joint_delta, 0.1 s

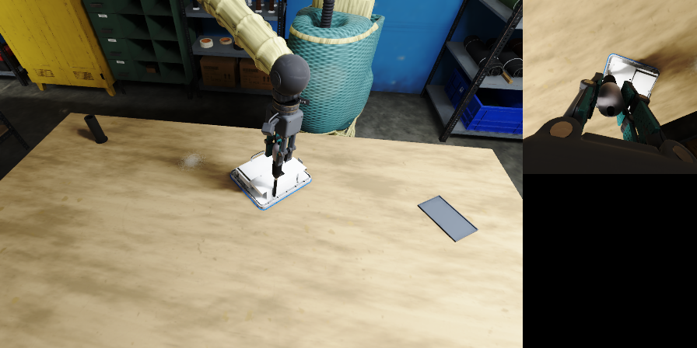R joints 135 8 62 90 -48 -78 87, 693 132 215, 4 -6 -100, -38 -93 4, 32. Torso joints 395. Base. Camera 1216 382 750, -59 -34 -73, -50 87 -1

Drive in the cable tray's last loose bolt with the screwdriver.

R500504501502500505500490 B500500500
